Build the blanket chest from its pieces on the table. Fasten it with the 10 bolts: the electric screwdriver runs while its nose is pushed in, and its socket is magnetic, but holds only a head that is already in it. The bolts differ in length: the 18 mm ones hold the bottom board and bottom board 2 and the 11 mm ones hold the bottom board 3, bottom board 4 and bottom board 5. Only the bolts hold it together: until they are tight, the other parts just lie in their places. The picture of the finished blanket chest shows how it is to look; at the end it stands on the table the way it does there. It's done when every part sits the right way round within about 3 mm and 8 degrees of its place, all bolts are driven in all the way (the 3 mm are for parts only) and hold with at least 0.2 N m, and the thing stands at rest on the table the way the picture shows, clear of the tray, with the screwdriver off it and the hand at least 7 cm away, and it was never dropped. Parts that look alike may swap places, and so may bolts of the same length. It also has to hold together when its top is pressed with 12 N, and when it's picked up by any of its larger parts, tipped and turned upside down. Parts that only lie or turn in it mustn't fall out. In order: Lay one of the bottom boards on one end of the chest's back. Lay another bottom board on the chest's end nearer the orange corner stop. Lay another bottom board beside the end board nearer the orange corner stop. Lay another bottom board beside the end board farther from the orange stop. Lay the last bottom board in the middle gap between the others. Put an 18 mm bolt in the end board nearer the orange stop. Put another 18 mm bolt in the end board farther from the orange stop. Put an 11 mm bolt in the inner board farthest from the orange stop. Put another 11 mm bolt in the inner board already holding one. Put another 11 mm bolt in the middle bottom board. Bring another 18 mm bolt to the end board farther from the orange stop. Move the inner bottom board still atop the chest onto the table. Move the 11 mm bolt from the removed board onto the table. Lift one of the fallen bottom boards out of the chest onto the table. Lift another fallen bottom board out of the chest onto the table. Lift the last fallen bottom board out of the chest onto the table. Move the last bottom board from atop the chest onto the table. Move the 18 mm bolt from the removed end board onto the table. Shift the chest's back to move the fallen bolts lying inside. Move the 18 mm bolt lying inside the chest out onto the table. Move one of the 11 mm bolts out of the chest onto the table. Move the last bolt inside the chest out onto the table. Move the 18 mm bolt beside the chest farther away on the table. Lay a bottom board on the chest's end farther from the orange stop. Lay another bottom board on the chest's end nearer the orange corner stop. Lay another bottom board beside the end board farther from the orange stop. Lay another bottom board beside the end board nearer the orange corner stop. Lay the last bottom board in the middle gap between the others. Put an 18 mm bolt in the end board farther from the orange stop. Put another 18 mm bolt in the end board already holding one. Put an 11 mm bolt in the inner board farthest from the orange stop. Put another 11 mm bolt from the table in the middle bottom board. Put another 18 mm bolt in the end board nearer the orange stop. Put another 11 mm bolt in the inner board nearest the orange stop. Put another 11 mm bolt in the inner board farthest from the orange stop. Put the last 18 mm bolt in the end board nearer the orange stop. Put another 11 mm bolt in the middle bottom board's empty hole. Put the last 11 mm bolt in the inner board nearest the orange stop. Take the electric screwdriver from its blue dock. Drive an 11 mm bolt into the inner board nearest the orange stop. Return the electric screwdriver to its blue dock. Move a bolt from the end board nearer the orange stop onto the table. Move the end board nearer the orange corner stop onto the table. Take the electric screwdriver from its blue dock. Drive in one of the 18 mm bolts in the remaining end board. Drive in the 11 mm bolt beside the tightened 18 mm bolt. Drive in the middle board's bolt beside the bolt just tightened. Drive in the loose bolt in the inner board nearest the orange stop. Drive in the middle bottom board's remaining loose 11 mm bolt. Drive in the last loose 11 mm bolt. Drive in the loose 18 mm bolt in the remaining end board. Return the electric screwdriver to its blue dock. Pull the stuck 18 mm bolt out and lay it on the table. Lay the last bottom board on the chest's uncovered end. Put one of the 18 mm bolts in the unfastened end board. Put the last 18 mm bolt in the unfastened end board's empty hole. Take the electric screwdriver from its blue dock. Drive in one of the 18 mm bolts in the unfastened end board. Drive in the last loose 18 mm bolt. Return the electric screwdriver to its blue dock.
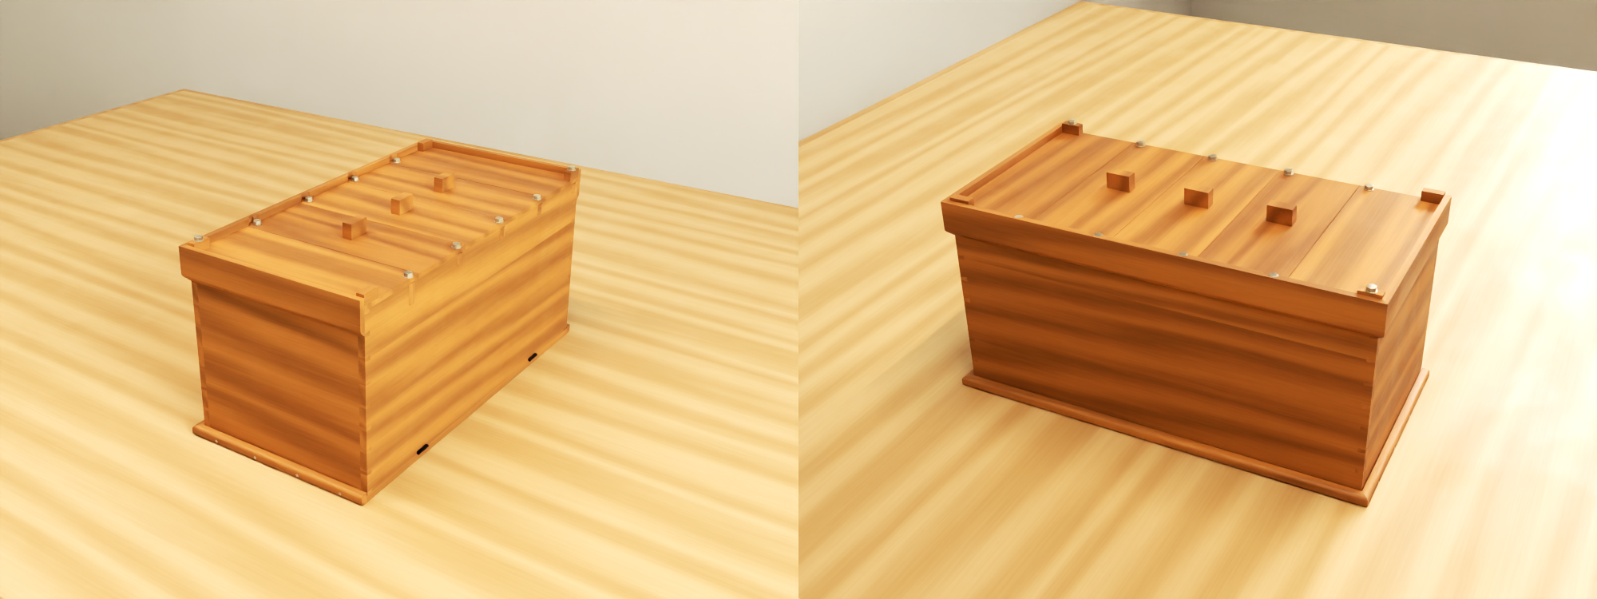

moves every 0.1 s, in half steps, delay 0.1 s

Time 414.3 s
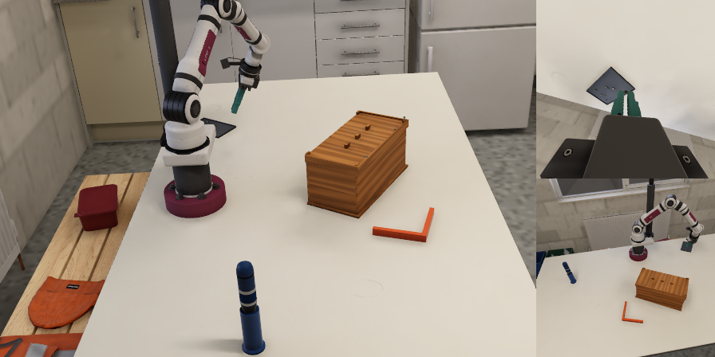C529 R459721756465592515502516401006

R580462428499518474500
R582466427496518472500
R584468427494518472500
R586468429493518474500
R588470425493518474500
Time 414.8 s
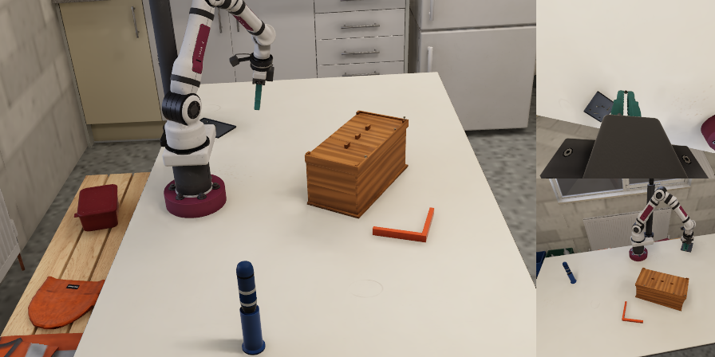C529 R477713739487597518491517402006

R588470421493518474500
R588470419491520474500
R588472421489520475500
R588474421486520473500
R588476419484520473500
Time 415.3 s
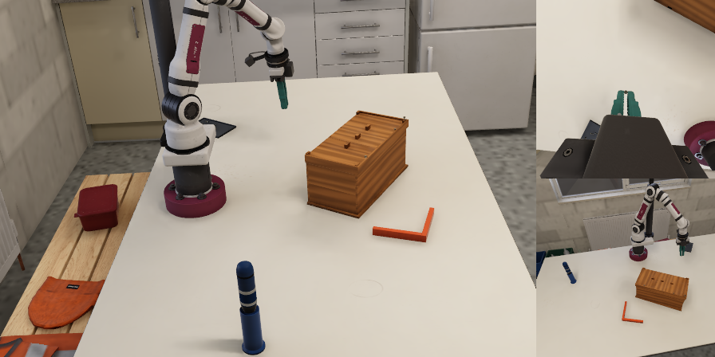C529 R499705719510599514478515404006

R586476419482522473500
R584476419480524471500
R582482417478526469500
R580488416474528469500
R572498424474526471500
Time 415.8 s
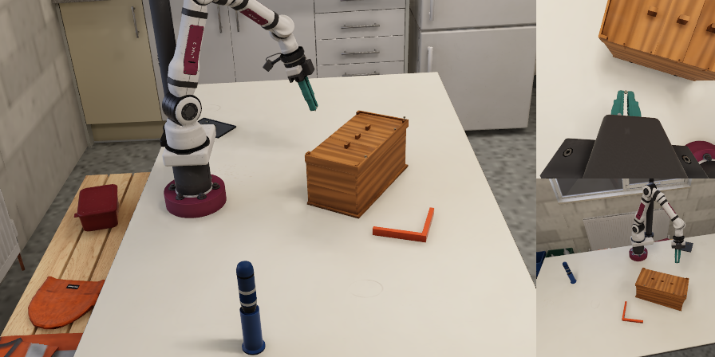C529 R522700696536593493460508409006

R563508434477524473500
R546518453481518481500
R529522472487512487500
R513518487492506492500
R506512496
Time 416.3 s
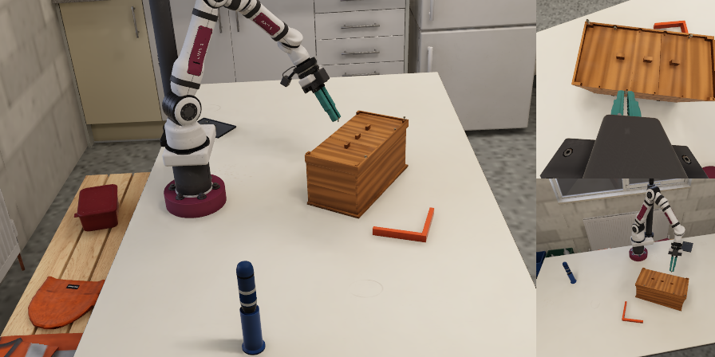C529 R534703684547584473447502415006

R502508498
hold
hold
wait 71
R502500498
R502502498
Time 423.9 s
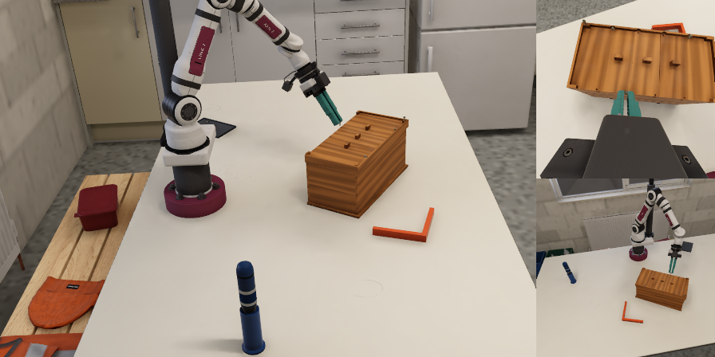C529 R534705683548583471446501416006

R502504498
R502506496
R502508498
R500510498
R500508500
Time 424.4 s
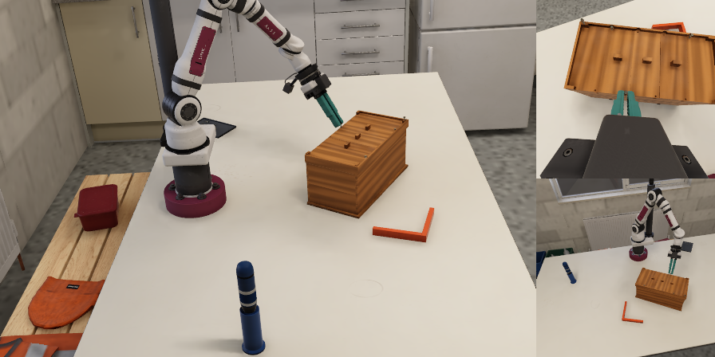C529 R535707683547583471446501416006

R500506500
hold
hold
hold
hold
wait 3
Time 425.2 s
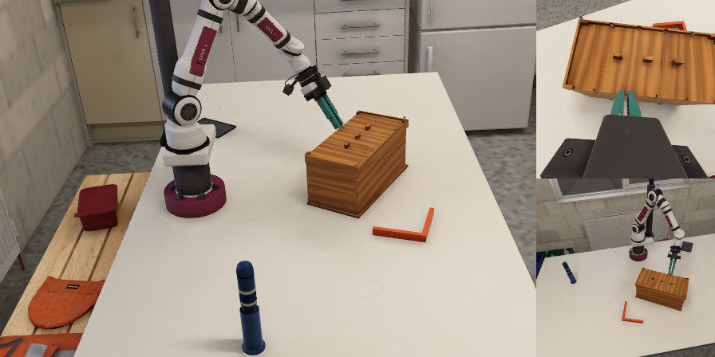C529 R535708683548583471446501416006

hold
hold
hold
hold
hold
hold
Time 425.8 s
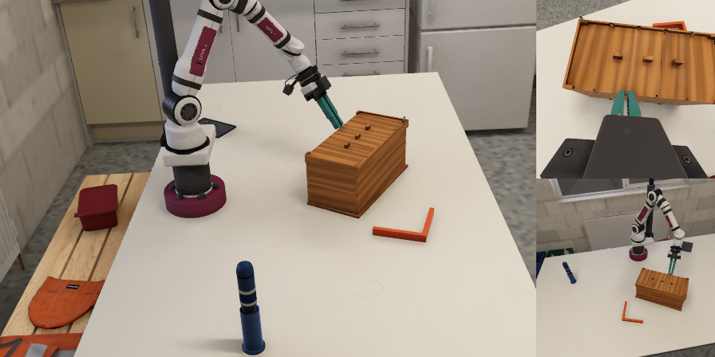C529 R535708683548583471446501416006

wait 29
R500500500500502500508
R500500498
R500500498500500500500
R502500498
R502502498500500500514
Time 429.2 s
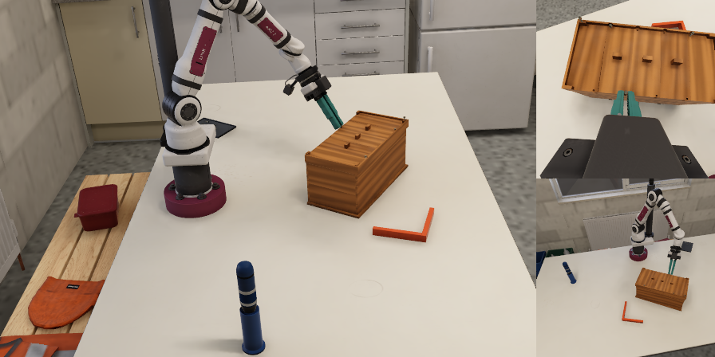C529 R535708682547583471446501416006

R502502500500500500506
hold
hold
hold
R500496500
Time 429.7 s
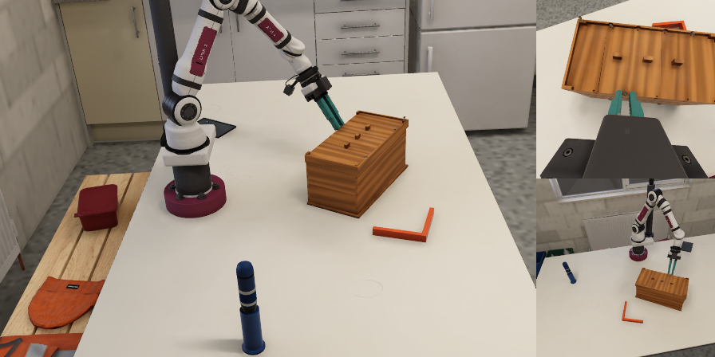C529 R535708682547583471446501416012

R500490502502500500510
R497482512508498500500
R491476527516496499500
R483478551526494503500
R472484576538492504500
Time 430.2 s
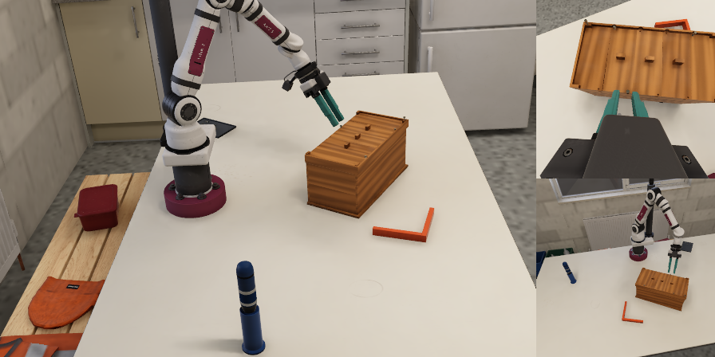C529 R534705685548585476447506415022

R463494594544492506500
R456504605547490509500
R450514607545490514500
R448518603543490516500
R445520597537492518500
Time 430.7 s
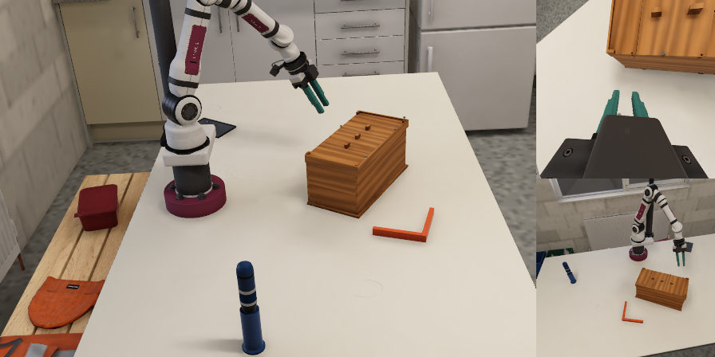C529 R524704708543590511451533419022

R447520591531492518500
R443520587527492519500
R441520585527494519500
R436520584525494521500
R432522584523492523500
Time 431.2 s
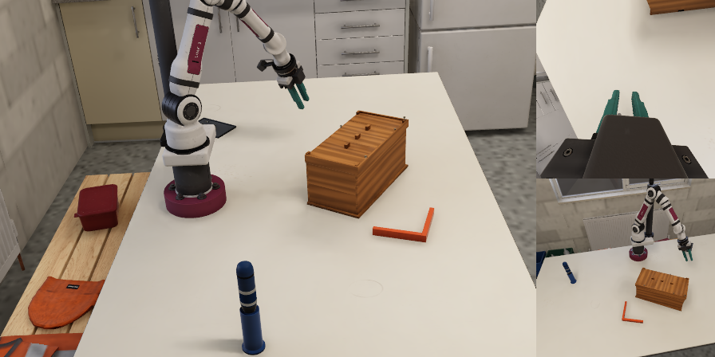C529 R509709733527588539449547428022

R424524584521492525500
R420524584521492527500
R414524583522490529500
R408524579520490531500
R404526575518490531500
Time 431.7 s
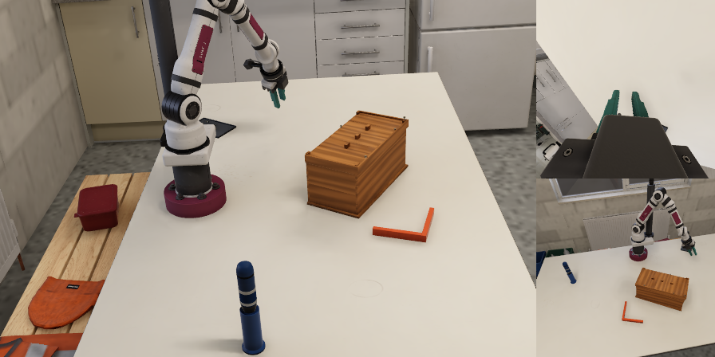C529 R491715752507584553444547432022

R402528571516490533500
R400530568514490535500
R399532564512490535500
R399536560510490538500
R399540556508488542500
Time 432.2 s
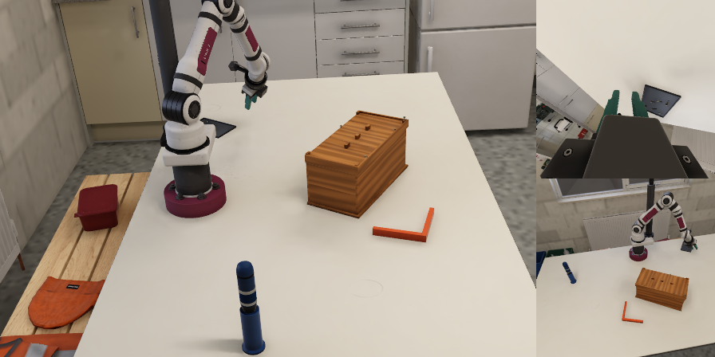C529 R466723770479576562436538433022

R398542548504486544500
R398540540503484546500
R404536531499484546500
R415534525496484544500
R437528517496486536500
